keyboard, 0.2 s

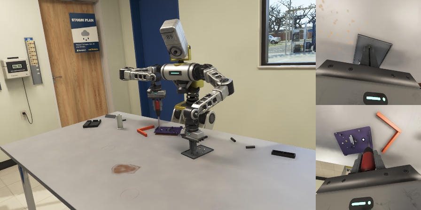R -33 389 1554, -1 100 -1, -96 -1 29, 30. L 137 534 1153, 0 100 0, -64 0 77, 2. Base. Camera 549, -2 23 97, 100 9 0

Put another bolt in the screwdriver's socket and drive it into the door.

R> x10 L> r6 x2
